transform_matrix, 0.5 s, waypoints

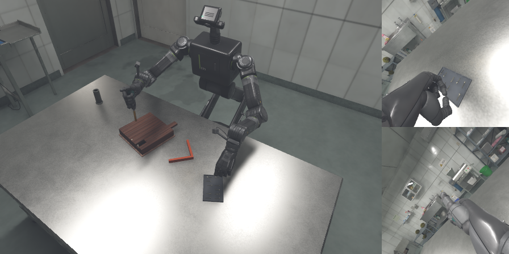R 700 -50 318, 44 90 1, 90 -44 0, 0, tips 65 95 80, 22 50 75, 5 48 75, -12 45 74, -30 49 75. L 654 418 57, -9 -1 -100, -100 -4 9, 0, tips 18 -35 104, 21 -52 104, 6 -44 72, -10 -41 64, -21 -39 58. Base. Camera 1366 722 1059, -61 -41 -68, -57 82 1
right matrix: -0.003 0.898 0.441 0.700 -0.015 -0.441 0.898 -0.050 1.000 -0.004 0.015 0.318; gripper: 0.000; thumb: 0.065 0.095 0.080; index: 0.022 0.050 0.075; middle: 0.005 0.048 0.075; ring: -0.012 0.045 0.074; little: -0.030 0.049 0.075
left matrix: 0.041 -0.996 -0.085 0.654 -0.999 -0.040 -0.010 0.418 0.006 0.086 -0.996 0.057; gripper: 0.000; thumb: 0.018 -0.035 0.104; index: 0.021 -0.052 0.104; middle: 0.006 -0.044 0.072; ring: -0.010 -0.041 0.064; little: -0.021 -0.039 0.058
base: 0.000 0.000 0.000

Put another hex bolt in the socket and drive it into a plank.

right matrix: -0.001 0.898 0.440 0.699 -0.011 -0.440 0.898 -0.050 1.000 -0.004 0.010 0.319; thumb: 0.064 0.095 0.080; index: 0.023 0.050 0.073; middle: 0.005 0.048 0.073; ring: -0.012 0.045 0.072; little: -0.030 0.050 0.075
left matrix: 0.052 -0.995 -0.084 0.656 -0.999 -0.052 -0.005 0.419 0.000 0.084 -0.996 0.023; gripper: 0.002; thumb: 0.017 -0.034 0.106; index: 0.018 -0.060 0.108; middle: 0.006 -0.044 0.074; ring: -0.010 -0.040 0.065; little: -0.021 -0.039 0.059
